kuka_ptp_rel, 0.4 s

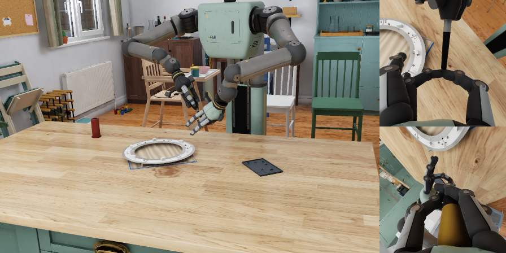R joints 64 41 -86 119 -33 -22 -63, 488 55 186, 31 70 -64, -78 -19 -59, 21, tips 0 -3 143, 23 -8 141, 0 36 147, -23 -9 141. L joints 64 42 -79 82 -69 23 106, 500 121 100, -24 -63 -74, -94 35 0, 0, tips 0 9 129, 23 -78 145, 0 -5 130, -23 -78 145. Torso joints 765. Base. Camera 1987 1095 622, -78 -56 -28, -57 82 -4

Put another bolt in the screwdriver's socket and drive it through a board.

R: PTP_REL {A1 -1.86, A2 -0.34, A3 2.55, A4 0.07, A5 -2.82, A6 -2.54, A7 23.54}
R: GRIP(6.2)
L: PTP_REL {A1 0.00, A2 0.07, A3 -0.02, A4 -0.05, A5 -0.02, A6 0.06, A7 -0.11}
